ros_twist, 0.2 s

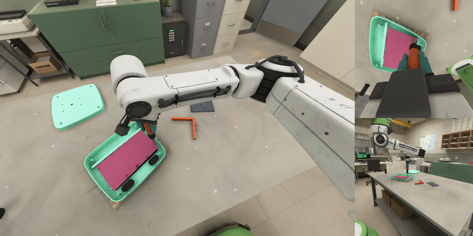R 754 196 966, -1 1 -100, -50 -87 -1, 30. Base. Head -20 56. Camera 509 171 1363, 52 -19 -83, -34 -94 0

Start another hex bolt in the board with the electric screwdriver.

twist: {linear: {x: -0.002, y: 0.001, z: -0.011}, angular: {x: 0.00, y: 0.00, z: 0.00}}
gripper: {position: 0.000}
cmd_vel: {linear: {x: 0.000, y: 0.000}, angular: {z: 0.00}}
head: {pan: 0.00, tilt: 0.00}
